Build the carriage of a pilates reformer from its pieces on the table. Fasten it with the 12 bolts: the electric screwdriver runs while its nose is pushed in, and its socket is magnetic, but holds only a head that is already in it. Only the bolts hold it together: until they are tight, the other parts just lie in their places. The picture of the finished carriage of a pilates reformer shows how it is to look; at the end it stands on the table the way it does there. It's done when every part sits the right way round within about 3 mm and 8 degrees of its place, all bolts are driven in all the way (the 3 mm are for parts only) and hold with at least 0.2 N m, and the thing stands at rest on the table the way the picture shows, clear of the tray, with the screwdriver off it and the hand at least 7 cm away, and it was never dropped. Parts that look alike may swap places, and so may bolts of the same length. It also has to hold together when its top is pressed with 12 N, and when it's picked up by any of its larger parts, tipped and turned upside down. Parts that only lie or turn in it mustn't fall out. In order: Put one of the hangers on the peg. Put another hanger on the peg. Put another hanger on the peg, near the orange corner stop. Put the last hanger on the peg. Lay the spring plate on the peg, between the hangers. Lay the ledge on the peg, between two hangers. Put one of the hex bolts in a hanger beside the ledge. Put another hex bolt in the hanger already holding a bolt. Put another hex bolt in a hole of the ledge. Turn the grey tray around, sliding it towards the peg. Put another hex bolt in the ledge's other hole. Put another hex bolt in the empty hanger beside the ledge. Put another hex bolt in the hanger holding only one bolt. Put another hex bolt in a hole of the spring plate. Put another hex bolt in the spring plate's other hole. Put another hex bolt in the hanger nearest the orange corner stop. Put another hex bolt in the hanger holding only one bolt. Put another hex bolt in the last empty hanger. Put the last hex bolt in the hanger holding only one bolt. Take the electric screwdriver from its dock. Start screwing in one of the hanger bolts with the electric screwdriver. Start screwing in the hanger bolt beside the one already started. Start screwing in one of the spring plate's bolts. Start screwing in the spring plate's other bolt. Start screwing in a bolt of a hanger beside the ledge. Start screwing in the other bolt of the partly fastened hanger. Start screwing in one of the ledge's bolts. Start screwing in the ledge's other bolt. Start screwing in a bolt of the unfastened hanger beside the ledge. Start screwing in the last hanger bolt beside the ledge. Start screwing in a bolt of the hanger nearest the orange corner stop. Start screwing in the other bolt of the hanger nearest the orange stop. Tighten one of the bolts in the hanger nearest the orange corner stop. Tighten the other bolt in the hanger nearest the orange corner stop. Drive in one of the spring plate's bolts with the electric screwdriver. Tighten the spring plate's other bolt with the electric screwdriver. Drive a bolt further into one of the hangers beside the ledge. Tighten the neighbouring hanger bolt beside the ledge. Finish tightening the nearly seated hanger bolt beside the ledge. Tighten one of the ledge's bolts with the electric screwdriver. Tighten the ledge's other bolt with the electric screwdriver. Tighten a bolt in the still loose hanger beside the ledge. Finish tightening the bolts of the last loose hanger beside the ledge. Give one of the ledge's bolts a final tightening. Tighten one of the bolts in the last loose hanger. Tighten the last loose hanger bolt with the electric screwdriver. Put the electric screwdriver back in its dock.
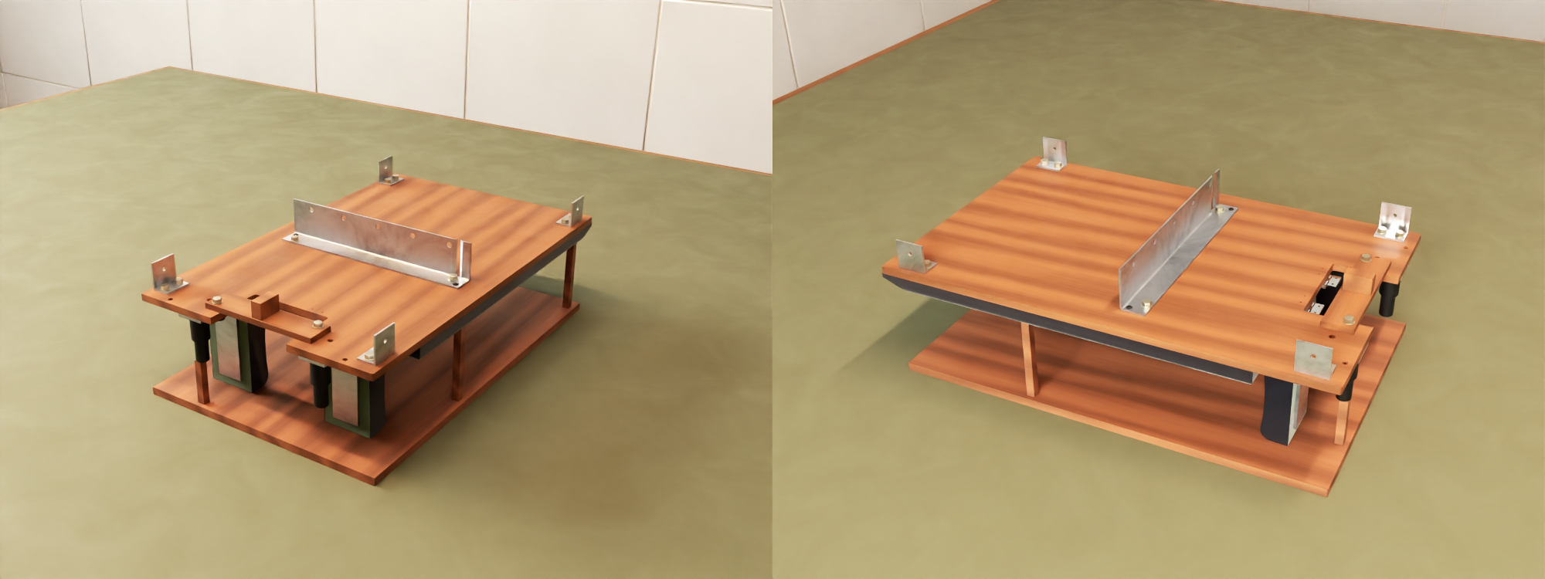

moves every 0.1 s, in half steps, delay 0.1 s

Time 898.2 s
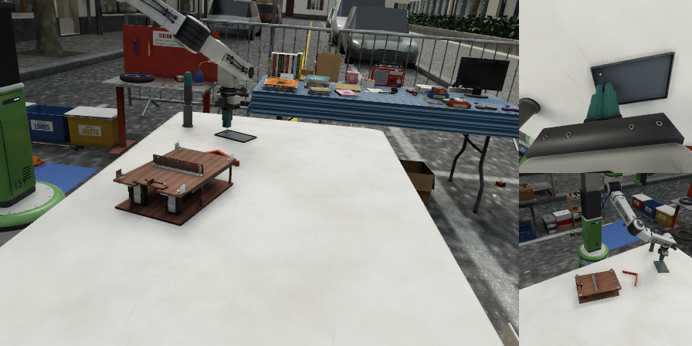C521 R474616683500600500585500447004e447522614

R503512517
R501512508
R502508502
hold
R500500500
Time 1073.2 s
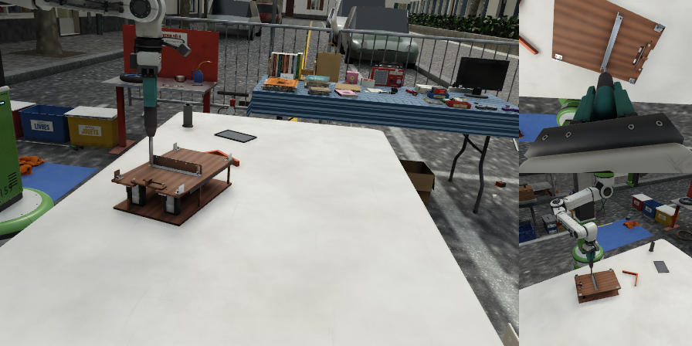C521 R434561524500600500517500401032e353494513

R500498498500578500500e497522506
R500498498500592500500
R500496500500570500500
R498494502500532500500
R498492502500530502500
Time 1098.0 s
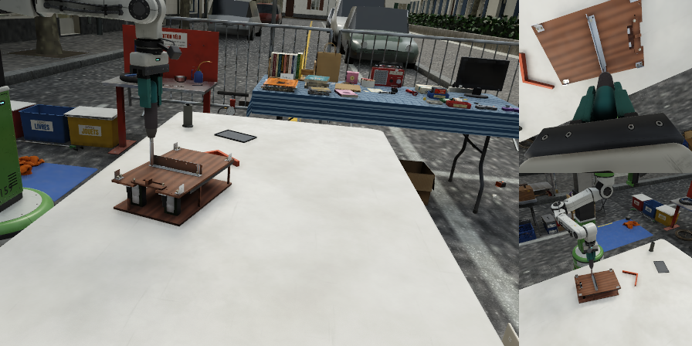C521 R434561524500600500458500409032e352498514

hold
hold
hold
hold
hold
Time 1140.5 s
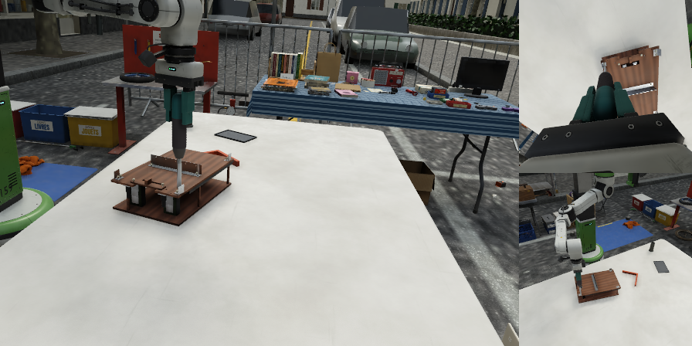C521 R459560485500600499409500543032e382496515

hold
hold
hold
hold
hold
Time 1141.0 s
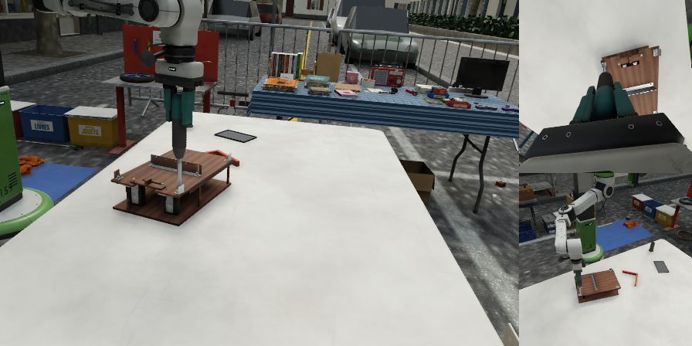C521 R459560485500600499409500543032e382496515

hold
hold
hold
hold
hold
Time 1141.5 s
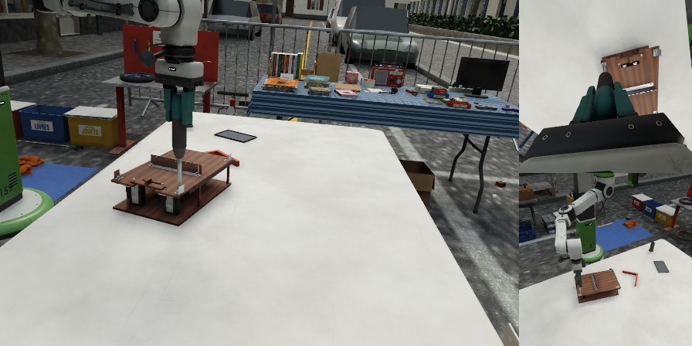C521 R459560485500600499409500543032e382496515

hold
hold
hold
hold
hold
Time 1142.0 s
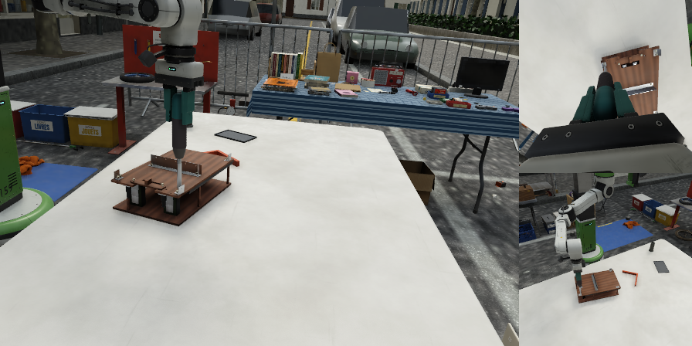C521 R459560485500600499409500543032e382496515

hold
hold
hold
hold
hold
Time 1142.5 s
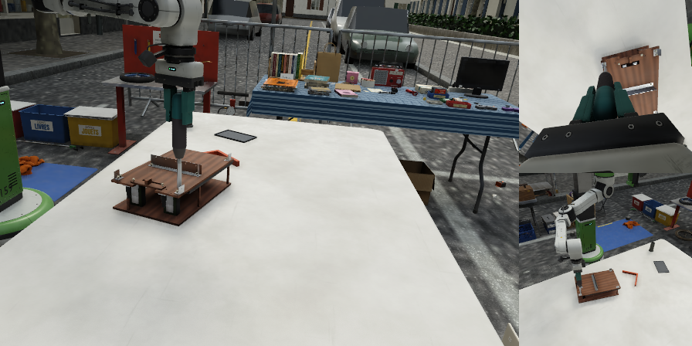C521 R459560485500600499409500543032e382496515

hold
hold
R500498500
R500492500
R498484502
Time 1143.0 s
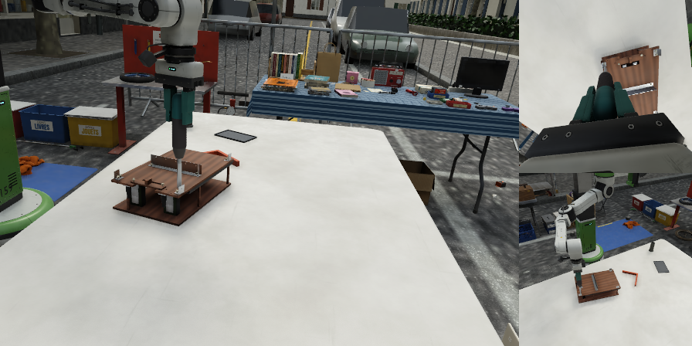C521 R459560485500600499409500543032e382496515

R497478504
R498478502
R500482502
R503486507
R507490509
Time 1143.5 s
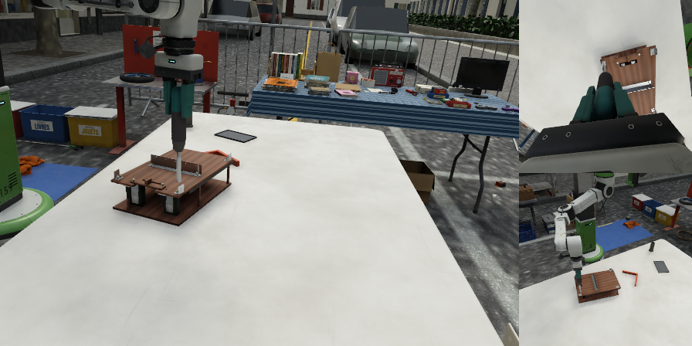C521 R459556486500600499410500543032e381494514

R508494510
R505498507
hold
R500498500
hold
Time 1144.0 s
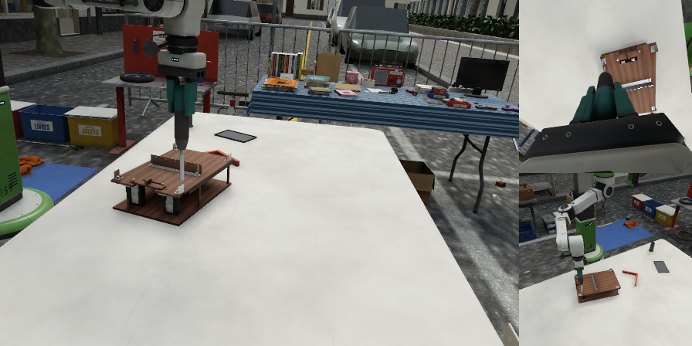C521 R460556487500600499409500542032e382493515

hold
hold
hold
hold
hold
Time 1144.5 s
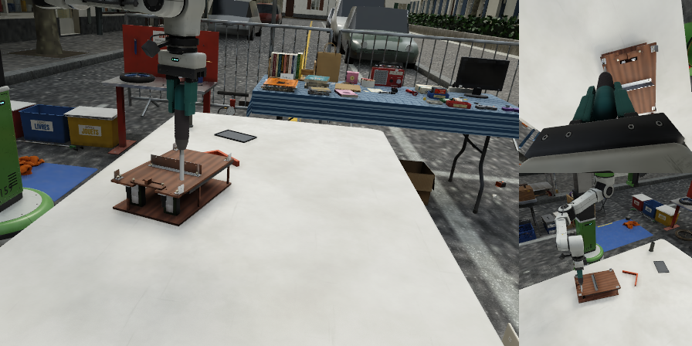C521 R460556487500600499409500543032e382493515

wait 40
R496498499
R487498496
R479502492502500498500
R485506493
R496510497
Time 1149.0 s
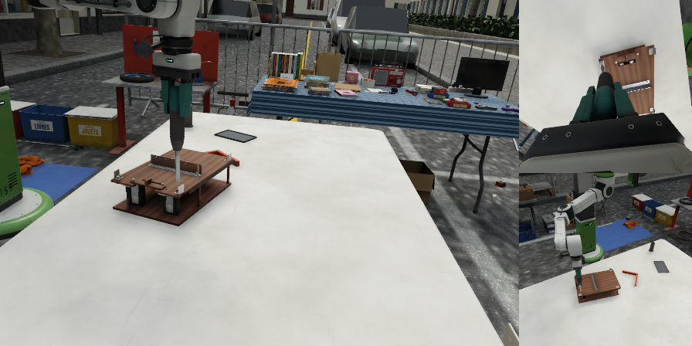C521 R457557486500600500410500543032e380494514

R500512500
R500512500
R502512500
R502512500
R502508500
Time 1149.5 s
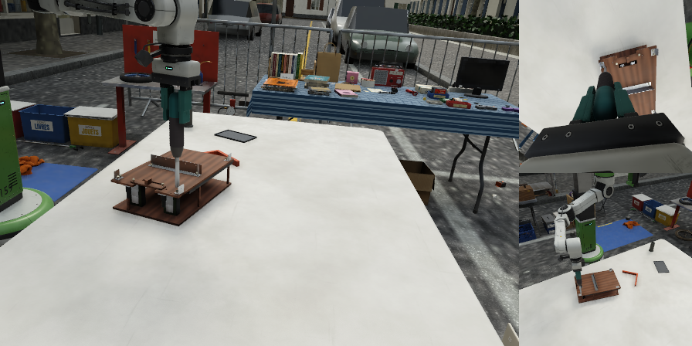C521 R457561486500600501409500542032e380496515

R502504500
R500504500
hold
R498500500
hold
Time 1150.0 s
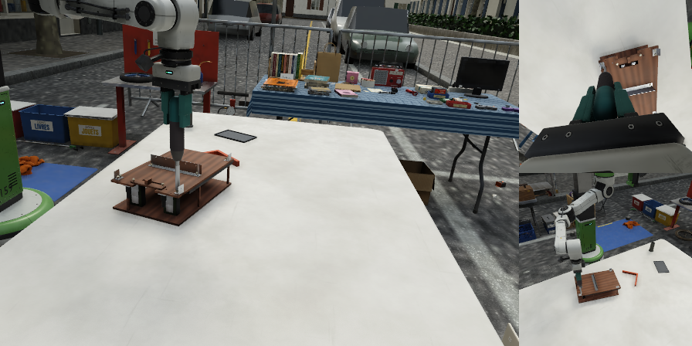C521 R457562486500600501409500542032e380497515

hold
R500498500
R500494500
R500492500
R500492500
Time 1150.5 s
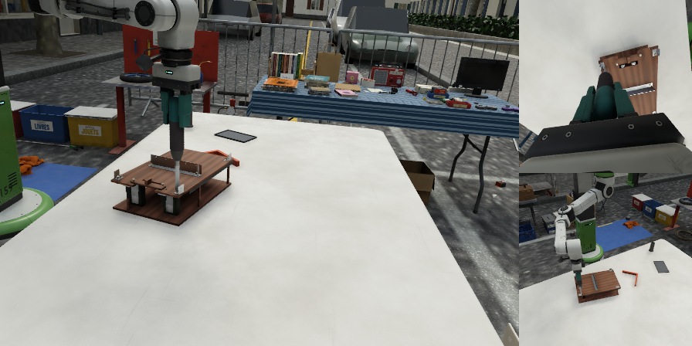C521 R457562486500600501409500543032e380497515

hold
hold
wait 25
R498492500
R498486502
R498478502
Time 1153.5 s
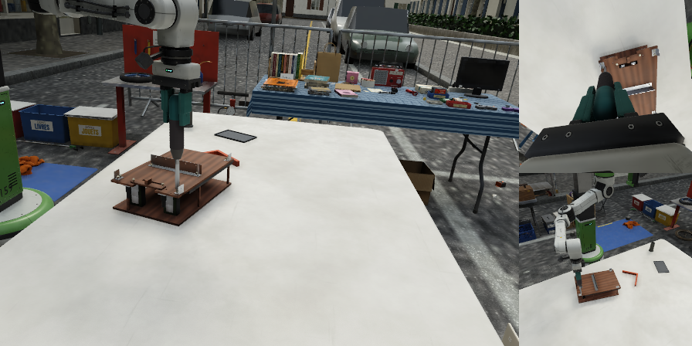C521 R457561486500600500409500542032e380496515

R498472502
R502472502
R507480505
R513488506
R513494506
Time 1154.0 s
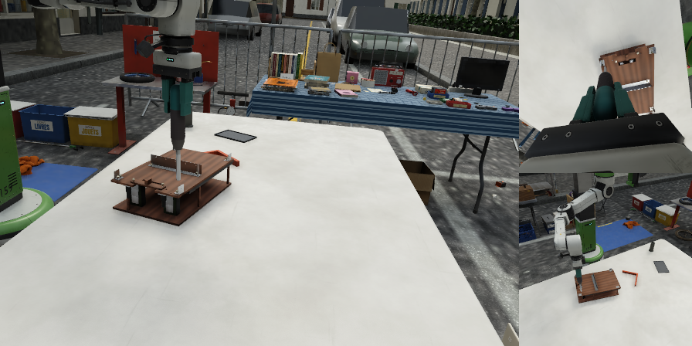C521 R458556487500600501409500542032e380494514

R510498504
hold
hold
hold
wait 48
R503498492501500504500
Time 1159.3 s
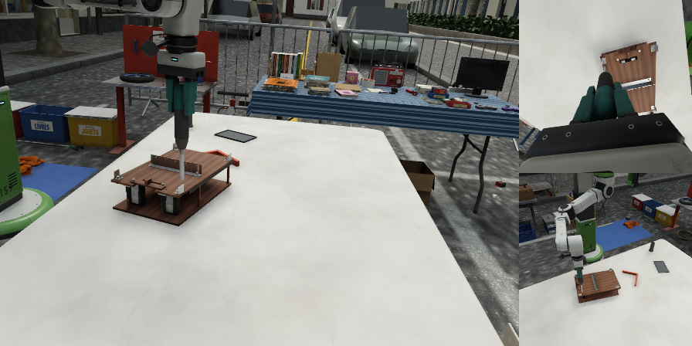C521 R460556487500600500409500542032e382493514

R510500479504500511500
R516504476505500515500
R521512481507500517500
R518516489506500513500
R511516496
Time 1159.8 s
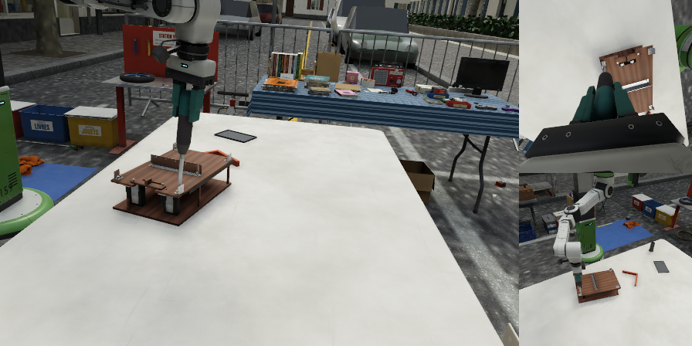C521 R464558483489599506410487542032e396491518

R500510498500500502500
R500504500
R500502500
R500502502
hold
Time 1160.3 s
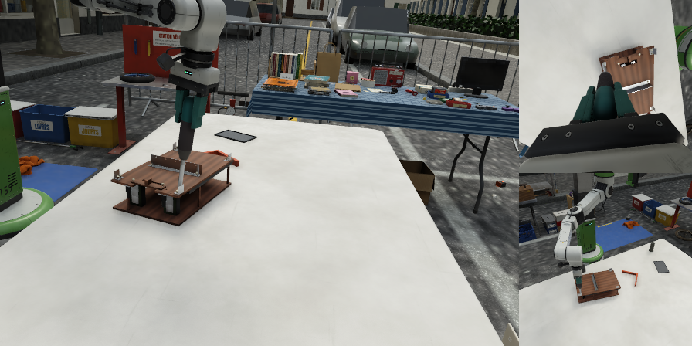C521 R464561482487599506410486542032e402492521

R500500500
hold
hold
hold
hold
hold
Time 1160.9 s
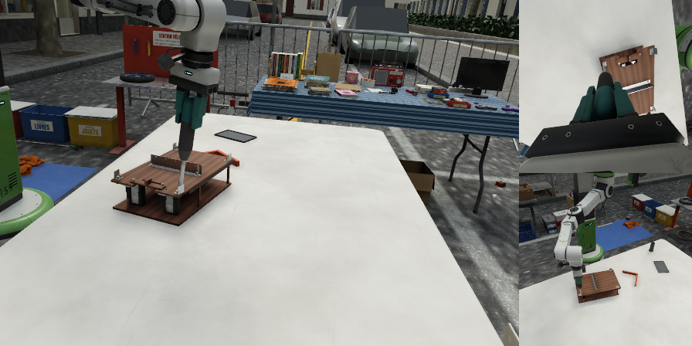C521 R464561482487599506410486542032e402492521

R498500502
R489498504497500495500
R480498509495500491500
R476498510496500489500
R480500513493500491500
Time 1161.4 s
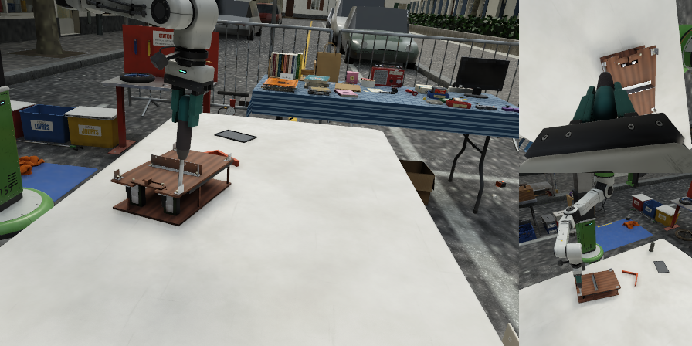C521 R462561484493600504410492542032e394493518

R480500511493500491500
R480500509495500491500
R485500505
hold
R500496502
